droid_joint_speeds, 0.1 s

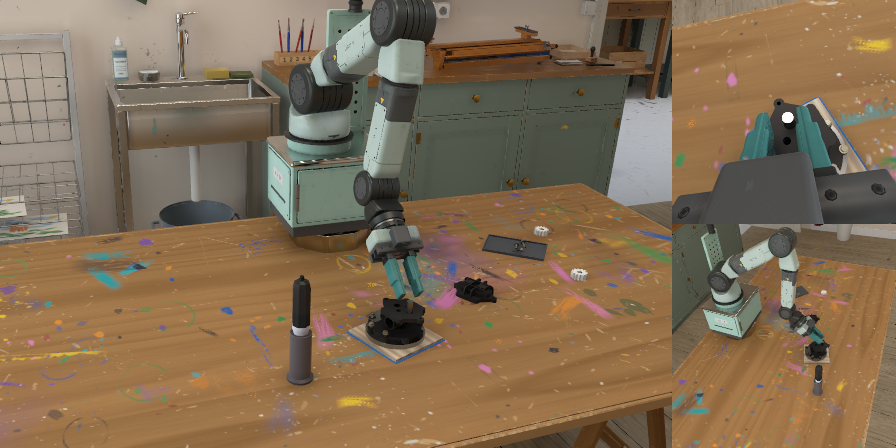R joints -10 53 -9 132 -2 -54 9, 498 -23 107, 77 0 -64, 1 -100 1, 26. Camera 1626 -619 775, -86 34 -39, 35 94 4

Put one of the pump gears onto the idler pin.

[-0.20, -0.27, 0.05, 0.09, 0.01, 0.23, -0.10, 0.70]
